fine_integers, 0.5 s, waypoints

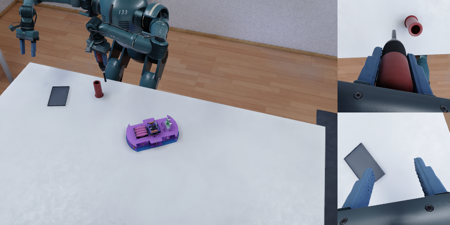R 479 -310 225, 45 12 -89, 7 -99 -10, 60. L 379 93 259, -1 1 -100, -8 -100 -1, 35. Base. Camera 1404 1029 1378, -59 -32 -74, -48 88 0
47851,-31028,22544,-29490,-636,-7028,6005,37853,9329,25940,-31273,1268,194,3545,0,0,0

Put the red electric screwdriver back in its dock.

47790,-32880,23243,-29809,-2105,-8436,6005,38016,3320,25101,-31303,1423,114,14,-2,8,-1
